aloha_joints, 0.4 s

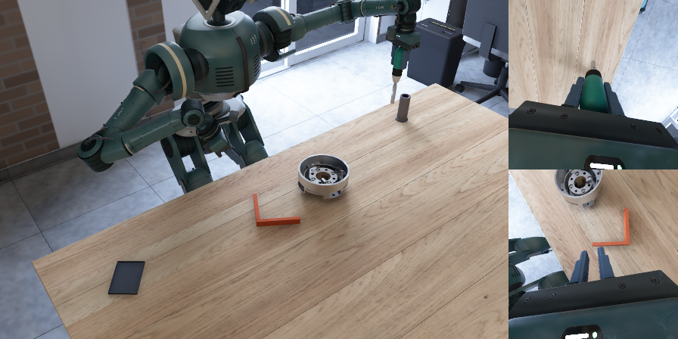R joints 19 65 -14 144 -96 79 -6, 323 -175 183, 24 50 -83, 91 -42 1, 18. L joints 90 88 -69 97 -87 111 -86, 357 514 271, 0 0 -100, -100 8 0, 35. Torso joints 350. Base. Camera 1354 -945 1130, -61 50 -61, 64 77 -2
[1.575, 1.539, -1.212, 1.691, -1.526, 1.934, -1.494, 0.31, 0.335, 1.127, -0.250, 2.506, -1.683, 1.386, -0.101, 0.16, 0.350, 0.000, 0.000, 0.000]

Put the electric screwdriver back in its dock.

[1.550, 1.557, -1.190, 1.450, -1.625, 1.927, -1.771, 0.14, 0.332, 1.129, -0.248, 2.506, -1.683, 1.384, -0.103, 0.16, 0.350, 0.000, 0.000, 0.000]
